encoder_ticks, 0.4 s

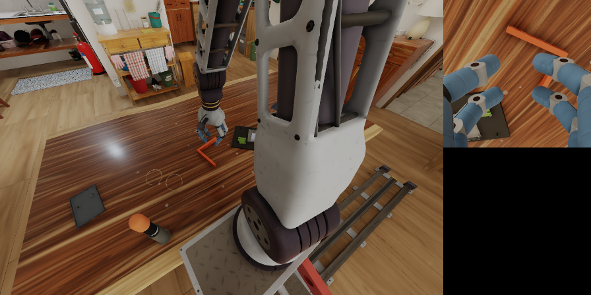R joints 10 14 135 2 32 -47, 648 -56 925, -1 2 -100, 81 59 0, 30, tips 18 -23 147, 18 23 147, -18 23 146, -18 -23 146. Torso joints 396. Base. Head -34 50. Camera 281 147 1362, 53 -36 -77, -56 -83 0
2159,2206,3582,2075,2413,1508,30,18,-23,147,18,23,147,-18,23,146,-18,-23,146,396,0,0,2048,1660,2617

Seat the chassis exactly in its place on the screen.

2316,2272,3534,2063,2387,1878,30,18,-23,147,18,23,147,-18,23,147,-18,-23,147,396,0,0,2048,1661,2617
